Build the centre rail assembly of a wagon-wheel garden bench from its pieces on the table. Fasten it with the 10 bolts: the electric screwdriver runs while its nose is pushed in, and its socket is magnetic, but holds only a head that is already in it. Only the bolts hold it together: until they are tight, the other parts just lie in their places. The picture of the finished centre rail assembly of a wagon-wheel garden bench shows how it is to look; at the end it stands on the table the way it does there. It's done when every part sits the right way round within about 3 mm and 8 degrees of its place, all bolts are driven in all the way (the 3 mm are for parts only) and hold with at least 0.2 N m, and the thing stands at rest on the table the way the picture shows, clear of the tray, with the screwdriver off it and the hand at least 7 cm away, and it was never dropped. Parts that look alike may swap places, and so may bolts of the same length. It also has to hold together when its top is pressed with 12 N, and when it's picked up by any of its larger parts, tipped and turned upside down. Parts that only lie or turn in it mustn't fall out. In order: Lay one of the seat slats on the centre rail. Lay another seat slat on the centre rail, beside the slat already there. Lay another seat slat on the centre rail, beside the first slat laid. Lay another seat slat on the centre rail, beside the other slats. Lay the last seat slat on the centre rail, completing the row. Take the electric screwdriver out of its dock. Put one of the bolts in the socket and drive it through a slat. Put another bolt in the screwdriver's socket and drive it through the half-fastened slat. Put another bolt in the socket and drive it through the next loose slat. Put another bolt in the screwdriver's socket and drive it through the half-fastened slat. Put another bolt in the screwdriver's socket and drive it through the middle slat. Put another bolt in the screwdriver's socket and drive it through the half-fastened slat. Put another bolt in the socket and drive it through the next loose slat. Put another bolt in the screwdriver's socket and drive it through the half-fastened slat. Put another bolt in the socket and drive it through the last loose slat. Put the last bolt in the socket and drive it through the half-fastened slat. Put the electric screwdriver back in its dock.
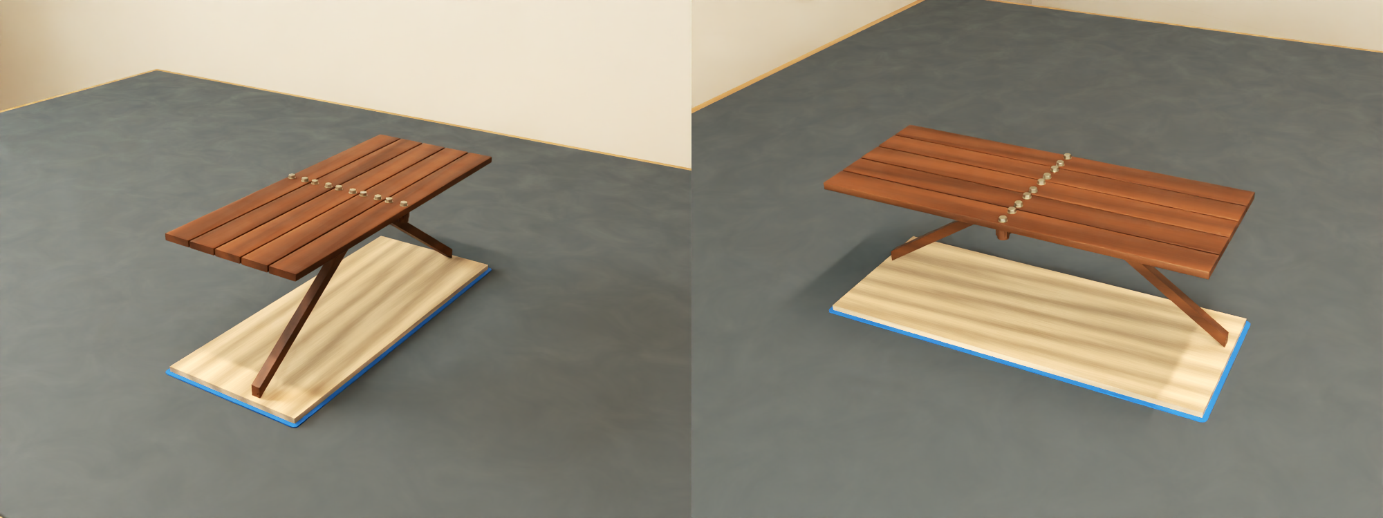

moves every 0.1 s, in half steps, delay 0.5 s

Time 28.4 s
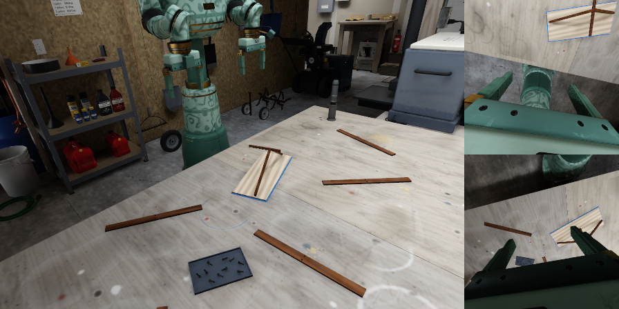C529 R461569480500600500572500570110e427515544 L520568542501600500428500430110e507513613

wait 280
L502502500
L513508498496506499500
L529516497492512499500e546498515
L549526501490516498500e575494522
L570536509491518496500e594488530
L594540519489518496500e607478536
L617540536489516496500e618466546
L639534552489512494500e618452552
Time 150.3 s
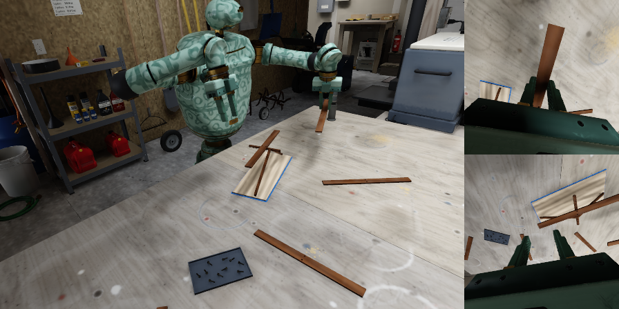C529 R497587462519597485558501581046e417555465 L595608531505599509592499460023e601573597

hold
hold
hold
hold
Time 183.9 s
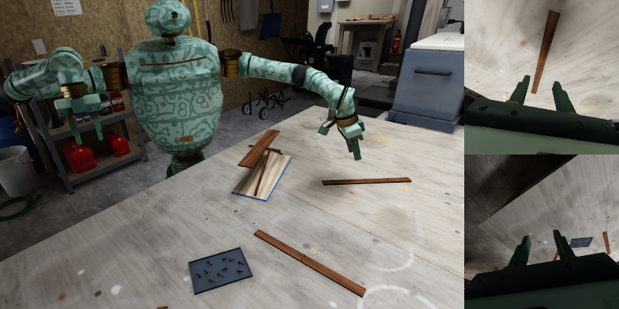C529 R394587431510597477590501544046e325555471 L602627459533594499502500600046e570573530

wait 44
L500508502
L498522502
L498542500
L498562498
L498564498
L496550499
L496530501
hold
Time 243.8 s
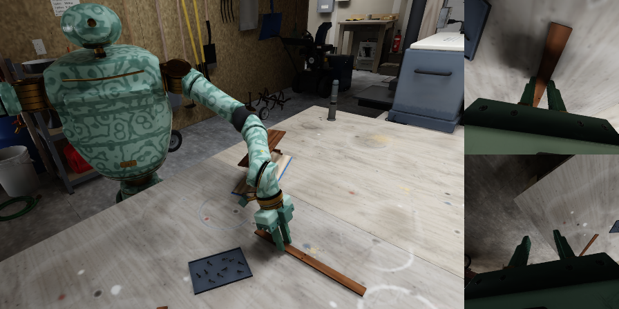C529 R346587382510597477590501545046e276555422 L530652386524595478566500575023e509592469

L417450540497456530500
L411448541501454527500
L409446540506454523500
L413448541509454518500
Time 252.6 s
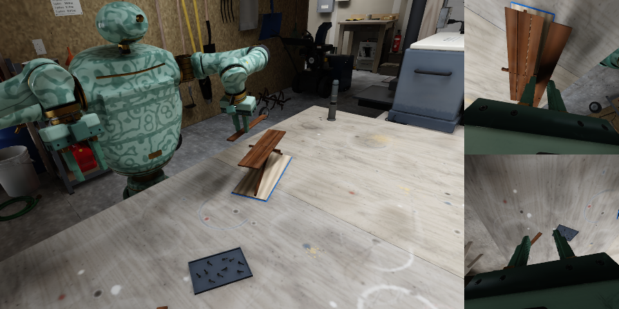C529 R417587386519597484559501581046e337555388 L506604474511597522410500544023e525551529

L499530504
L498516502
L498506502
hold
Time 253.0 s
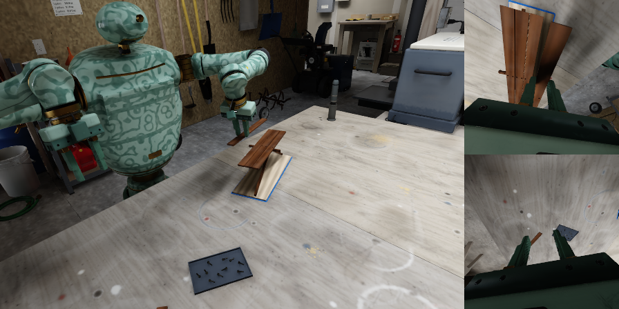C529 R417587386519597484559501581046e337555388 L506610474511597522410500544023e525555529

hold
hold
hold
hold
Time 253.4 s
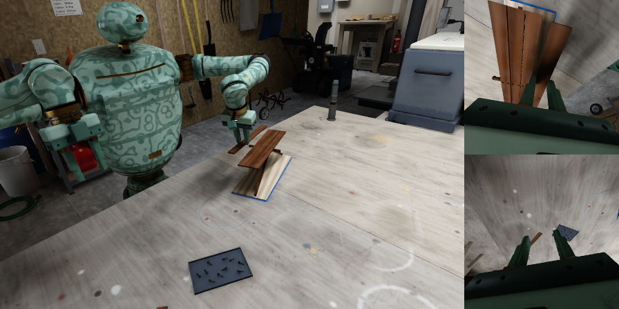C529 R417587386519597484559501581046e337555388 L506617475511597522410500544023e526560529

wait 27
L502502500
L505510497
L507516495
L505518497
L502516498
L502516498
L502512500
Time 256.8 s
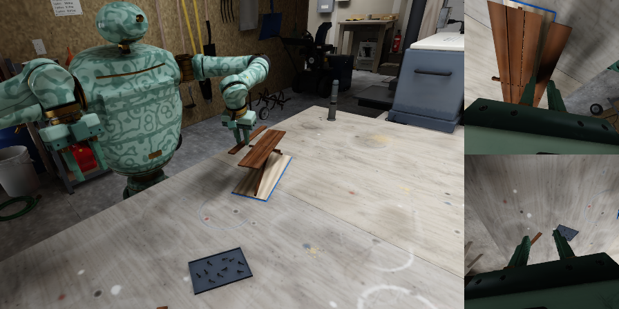C529 R417587386519597484559501581046e337555388 L506617475511597522410500544023e526560530

L500506500
hold
hold
L500498502500498500500
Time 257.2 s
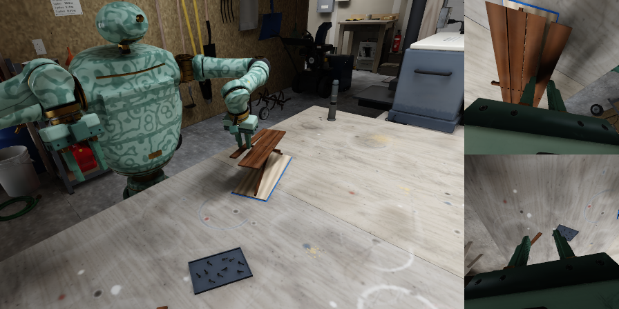C529 R417587386519597484559501581046e337555388 L507621474511597522410500544023e526563529

hold
hold
hold
hold
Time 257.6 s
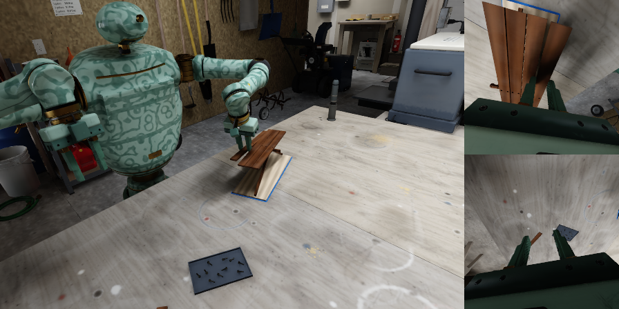C529 R417587386519597484559501581046e337555388 L507622474511597522410500544023e526564529

hold
hold
L498500500
L498502500
L500504500
L500504500
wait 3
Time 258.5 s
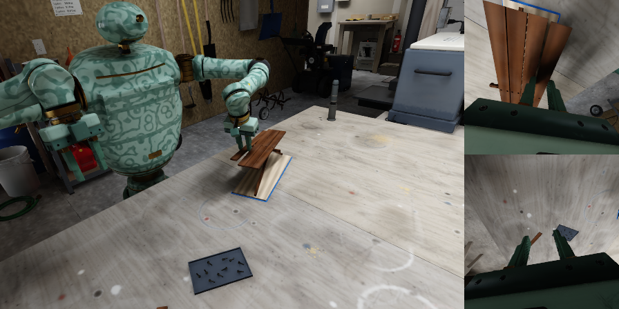C529 R417587386519597484559501581046e337555388 L507622474511597522410500544023e526564529

hold
hold
hold
hold
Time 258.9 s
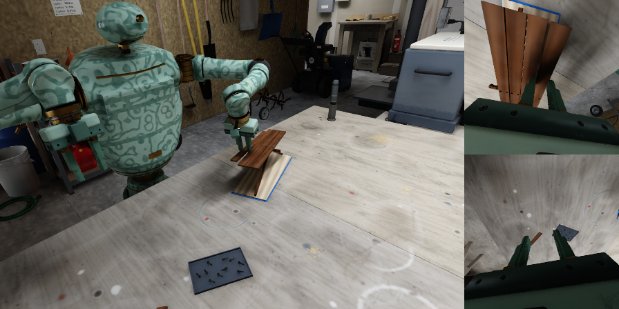C529 R417587386519597484559501581046e337555388 L507623474511597522410500544023e526565529

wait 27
L500498502
hold
L502498502500502500500
L502498502
hold
hold
hold
hold
hold
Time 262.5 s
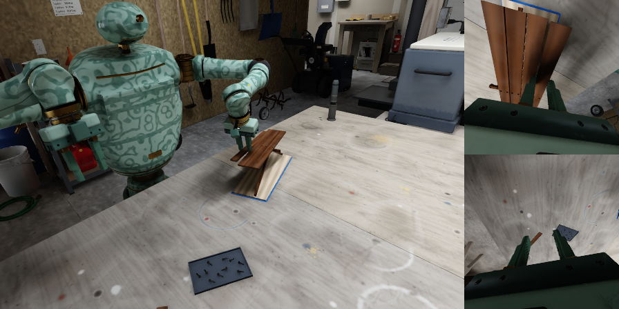C529 R417587386519597484559501581046e337555388 L508623474511597522410500544023e526565529

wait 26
L500498502500500500514
L500498502500500500510
hold
hold
L498500500
hold
hold
hold
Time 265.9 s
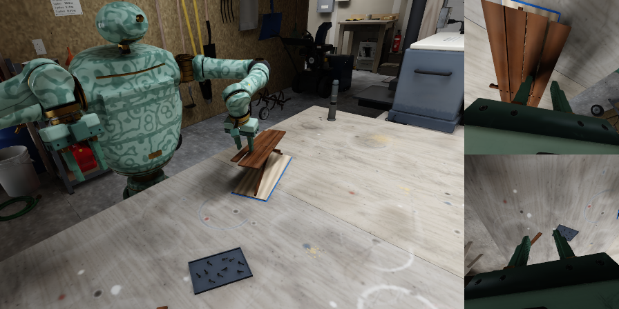C529 R417587386519597484559501581046e337555388 L508623474511597522410500544033e526565529

hold
hold
hold
hold
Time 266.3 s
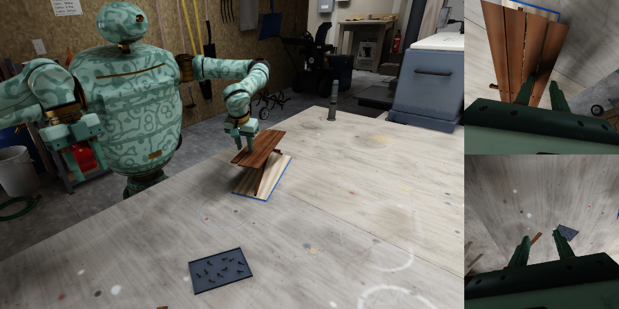C529 R417587386519597484559501581046e337555388 L508623474511597522410500544033e526565529

hold
hold
hold
hold
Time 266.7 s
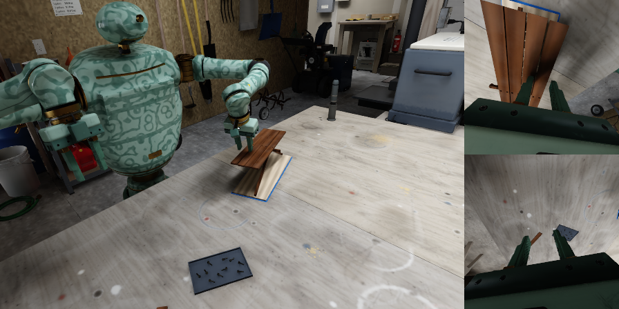C529 R417587386519597484559501581046e337555388 L508623474511597522410500544033e526565529

hold
hold
hold
hold
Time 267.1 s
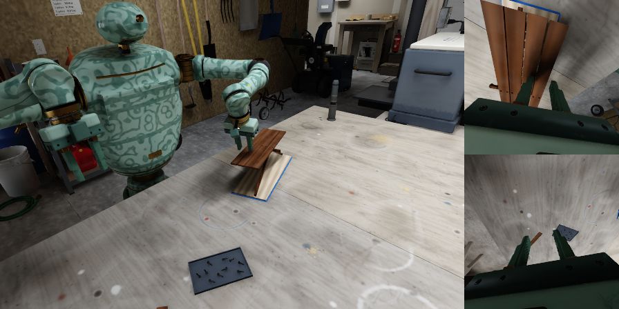C529 R417587386519597484559501581046e337555388 L508623474511597522410500544033e526565529

hold
hold
hold
hold
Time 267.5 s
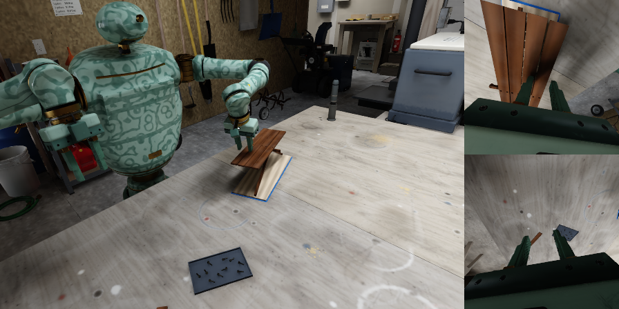C529 R417587386519597484559501581046e337555388 L508623474511597522410500544033e526565529

hold
hold
hold
hold
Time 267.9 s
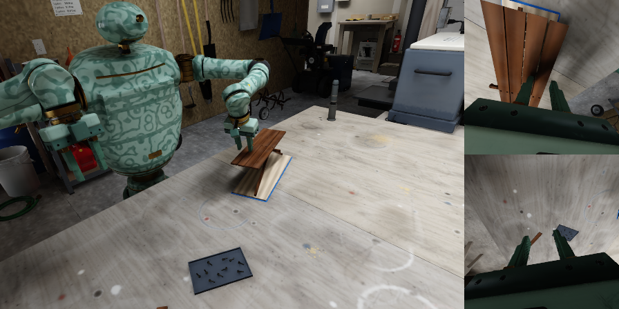C529 R417587386519597484559501581046e337555388 L508623474511597522410500544033e526565529

hold
hold
hold
hold
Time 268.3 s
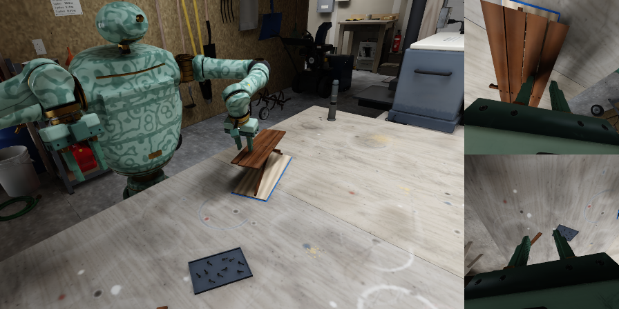C529 R417587386519597484559501581046e337555388 L508623474511597522410500544033e526565529

hold
hold
hold
hold
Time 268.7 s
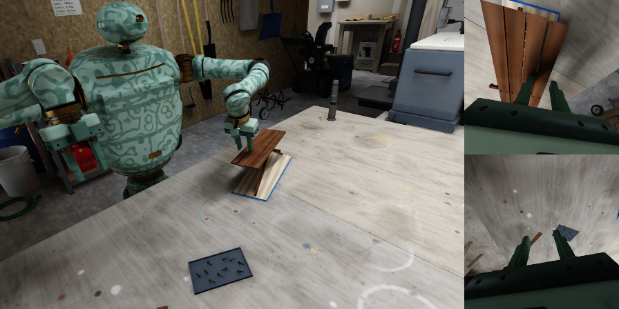C529 R417587386519597484559501581046e337555388 L508623474511597522410500544033e526565529

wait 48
R500500500500498500500 L500496502500500500505
R500506490498490502500 L500488502
R498514477495480503500 L500476500
R497528461493466505500 L500464500500498500500
R496538446491450506500 L502454502498496500500
R493546440490442508500 L505450507494490499500
R491548437488438510500 L508452512492484499500
R493548438488436512500 L515458517486472497505
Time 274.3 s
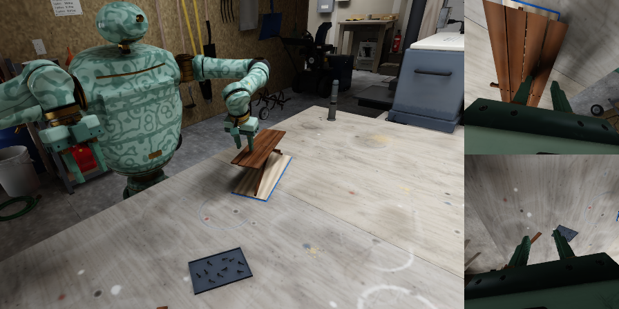C529 R417588384519597484554503584046e337556388 L508621474511597522410500544038e526564529

R495548436490436512500 L522464522480460496500
R495550436491436515500 L524464525476452498500
R493550438493436515500 L526462527476450498500
R490552435495436515500 L526458525474448497500
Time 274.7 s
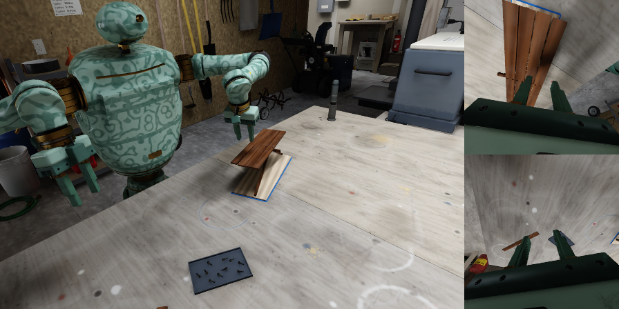C529 R416597373519597486520510597046e336561389 L508612475510597520408502540038e526557531

R490550431495436515500 L528458525474448497503
R490550433499434514500 L527456527474450499500
R489550437501436514500 L527456529474452499500
R488548443503440515500 L525460529476454500500
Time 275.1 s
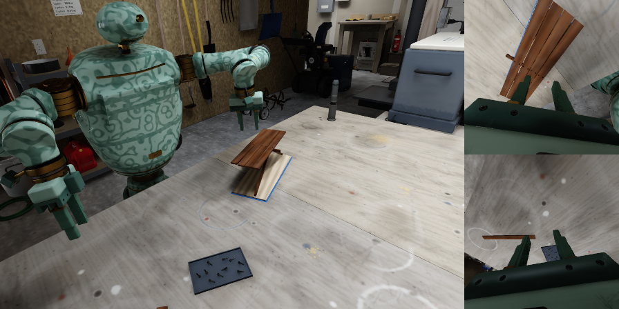C529 R414607359515598489472515595046e338567388 L513604479508599508401508510043e527553542

R491542450504444513500 L522464526480460500500
R493530460504456511500 L517474519484470501500
R497520473503472507500 L512484512490480500500
R499508486499486504500 L507492505496490501500
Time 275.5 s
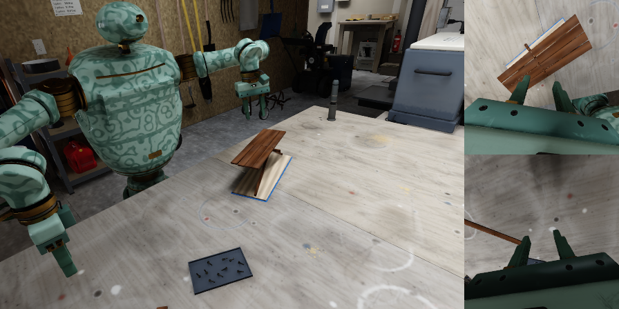C529 R412618345508600495430510571046e345572387 L519595485510599492405507471046e526550558

L500496502498498500500
R500498500498500500500
L498498502500500500500
L500500500
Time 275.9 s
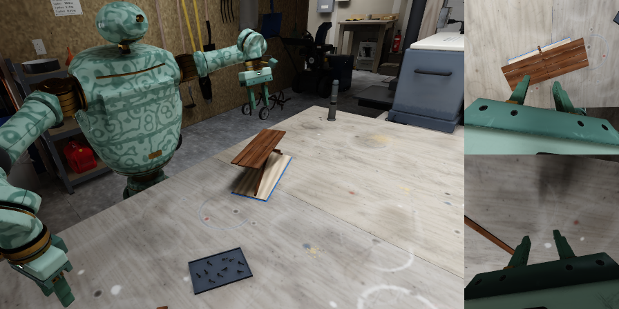C529 R410627335500600501409500542046e357576386 L523588489513597480416501446046e523550570

L500500500
hold
hold
hold
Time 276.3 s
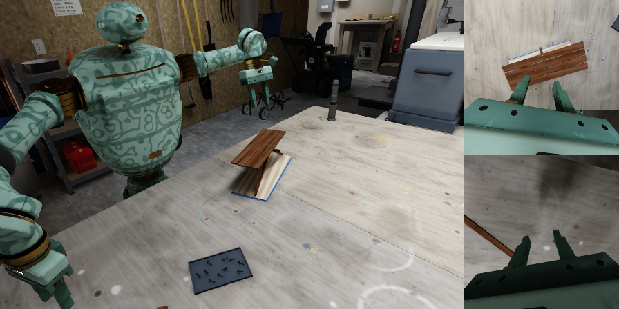C529 R410627334499600500408499538046e360576386 L524588490514597479417500444046e523550571

hold
B500498502
B499491511
B498479527
B497466541
B497458551
B497455555
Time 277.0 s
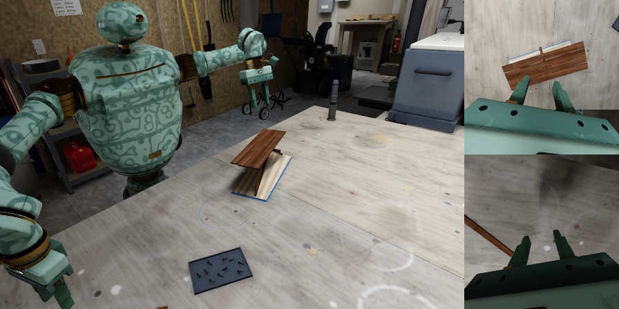C529 R410627334499600500408499538046e360576386 L524588490514597480417500444046e523550571

B497456554
B497462546
B497473533
B498486517
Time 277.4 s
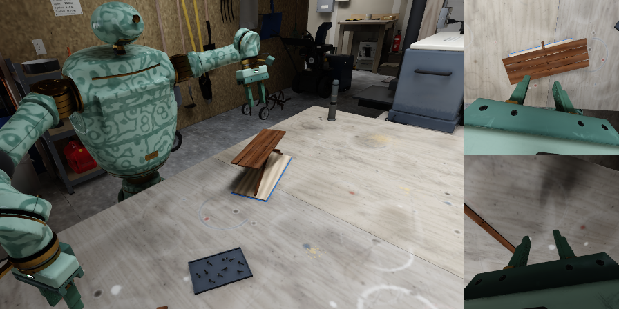C529 R417627331499600500405499532046e363576378 L520588494515597481422500438046e512550575

B498491511
B495486518
B491475532
B488466543
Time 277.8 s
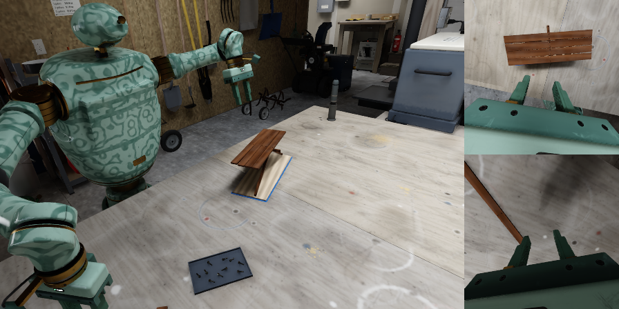C529 R432627325499600500401499517046e371576364 L508588502518597483432500427046e489550581

B487460550
B487459553
B488462550
B490468541
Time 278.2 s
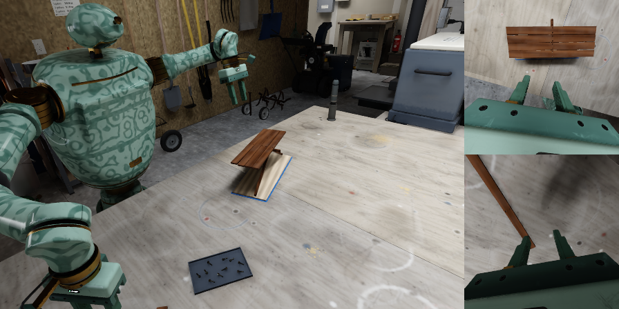C529 R437627325499600500401499511046e374576360 L504588505519597484436500423046e480550583

B492477528
B496489513
hold
hold
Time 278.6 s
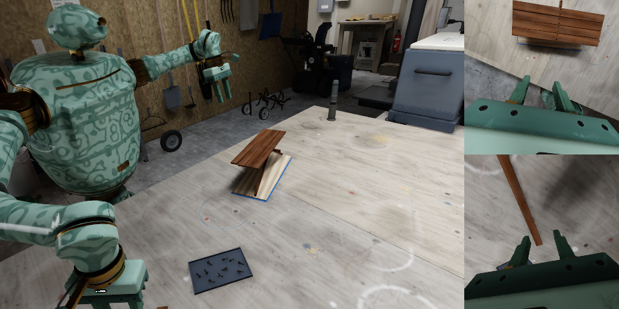C529 R448627324500600500400500497046e381576351 L489588513521597487447500415046e455550587

hold
hold
hold
hold
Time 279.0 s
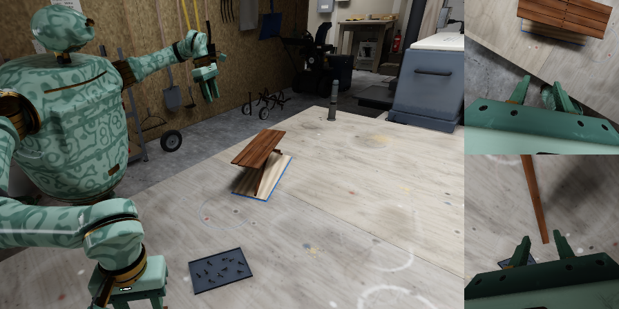C529 R455627325500600500401500489046e386576346 L479587516522597489455500411046e439550587

hold
hold
hold
hold
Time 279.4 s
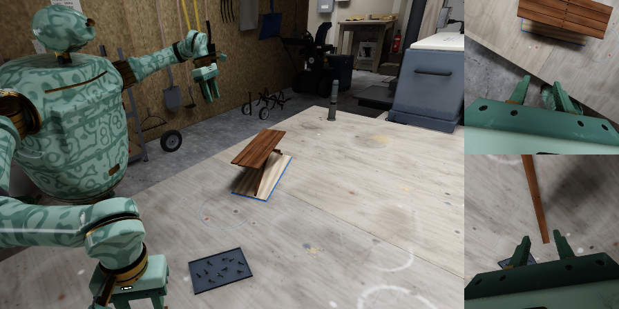C529 R455627325500600500401499489046e386576346 L479588516522597489455500411046e439550587

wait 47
R500504500
R500518498
R499536494
R500558490500502500500
R500568488
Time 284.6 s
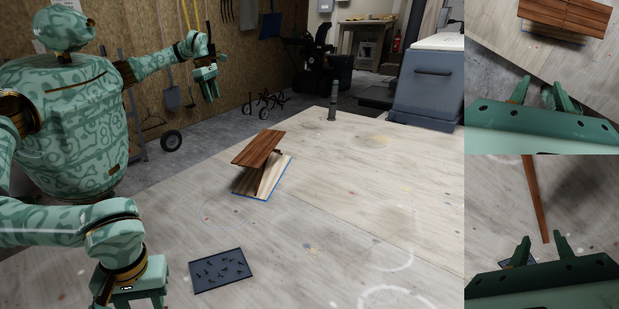C529 R455627325499600500401499489046e386576346 L480588516522597489455500411046e439550587

R498556489
R497536493
R496516497
hold
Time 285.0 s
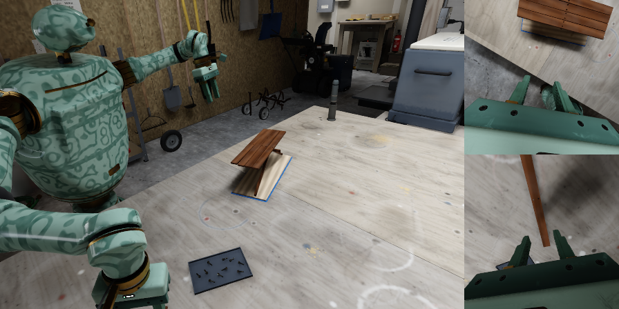C529 R455633324499600500401499489046e387578346 L480588516522597489455500411046e439550587

hold
hold
hold
hold
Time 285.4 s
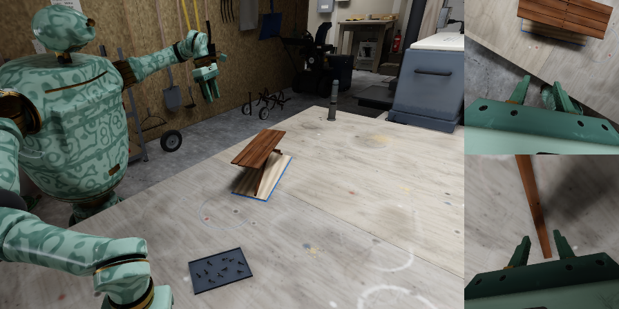C529 R455644322499600500401499490046e389583349 L480588516522597489455500411046e439550587

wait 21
R500500500500500500493
R500510500
R500524500
R502532500
R502532500500500500497
R502530500498500500507
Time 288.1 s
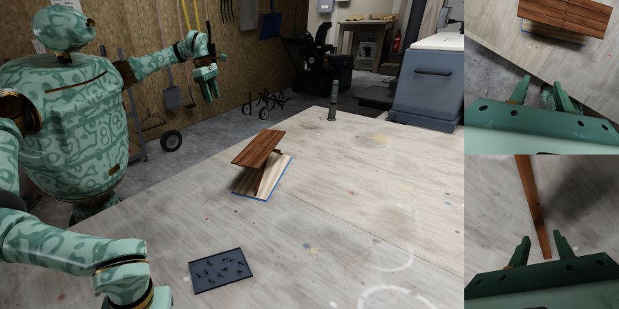C529 R455644322499600500401499490046e388583349 L480588516522597489455500411046e439550587

R502528502
R502518502
hold
hold
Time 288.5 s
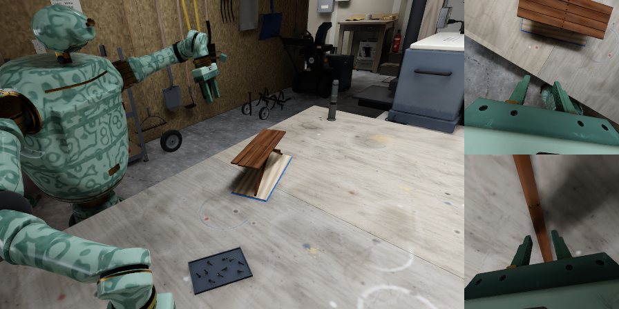C529 R455649322499600500401499489036e390585350 L480588516522597489455500411046e439550587

hold
hold
hold
R498498500
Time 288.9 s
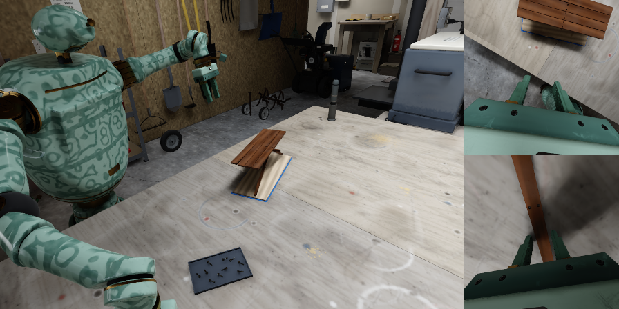C529 R456654322499600500401499490036e391587352 L480588516522597489455500411046e439550587

hold
hold
hold
hold
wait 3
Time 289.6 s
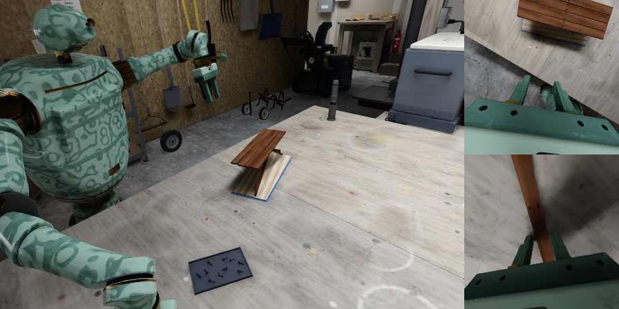C529 R456654322499600499401499490036e391587352 L480588516522597489455500411046e439550587

R500500500
R502502500
R502504500
R500506500
R500506500
R500498500
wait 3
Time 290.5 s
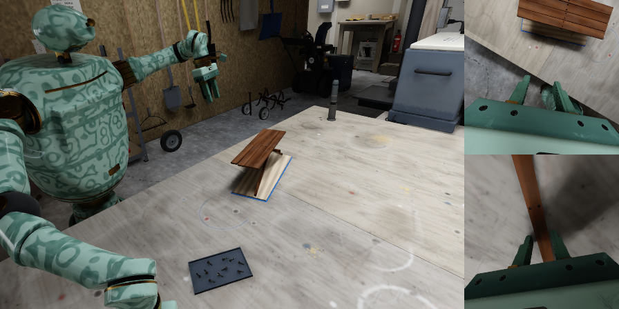C529 R456655322499600499401499490036e392587352 L480588516522597489455500411046e439550587

hold
hold
hold
hold
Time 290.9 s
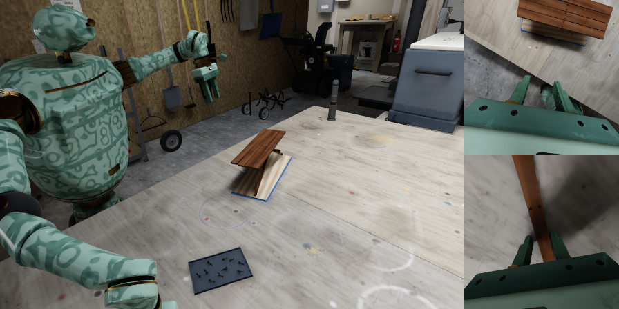C529 R456655322499600499401499490036e392587352 L480588516522597489455500411046e439550587

hold
hold
R498500500
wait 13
R500498500
R500496500500500500474
hold
hold
hold
R500500502500500500490
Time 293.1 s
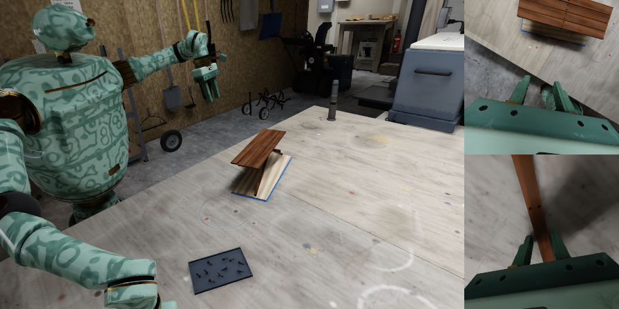C529 R456655322499600499401499490036e392587352 L480588516522597489455500411046e439550587

R498500502500500500490
R498498500
hold
hold
hold
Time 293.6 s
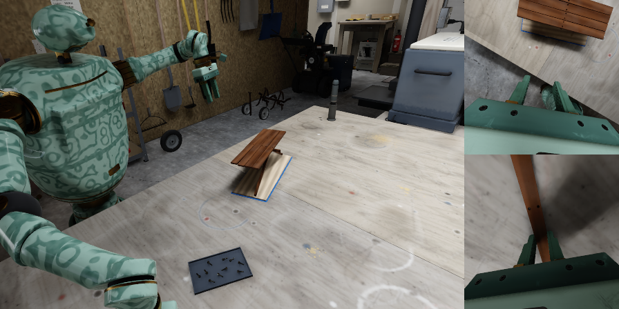C529 R456654322499600499401499490023e392587352 L480588516522597489455500411046e439550587

hold
hold
hold
hold
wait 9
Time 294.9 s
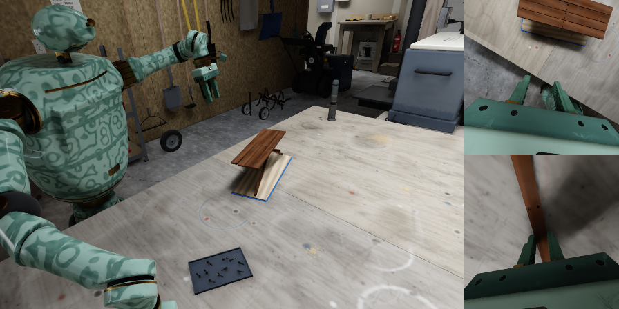C529 R456654322499600500401499490023e392587352 L480588516522597489455500411046e439550587

R500492502
R500478502
R499464506
R499456514502502498500
R504454531505506497500
R511454553505510495500
R515456572507514495500
R517460586507516493500
R517460597509516494500
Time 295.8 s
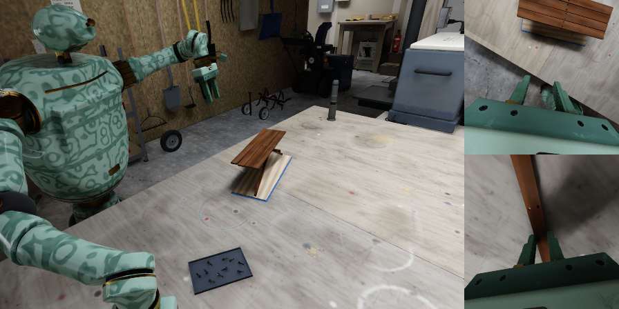C529 R456650323499600499401499490023e390586351 L480588516522597489455500411046e439550587

R516460601511516496500
R516458603511516498500
R515458605509516498500
R518456603509516498500
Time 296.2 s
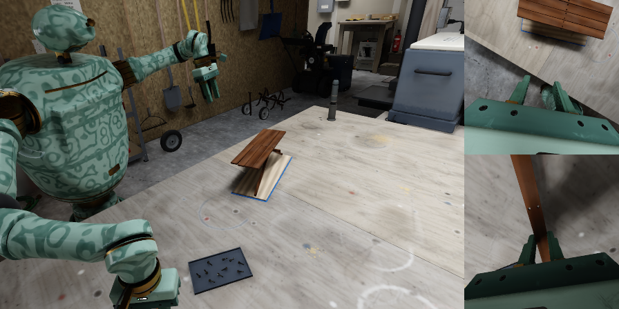C529 R458641333503600502400503497023e386584348 L480588516522597489455500411046e439550587

R520456599508514499500
R523456596508514501500
R519456595506514503500
R517456595506514503500
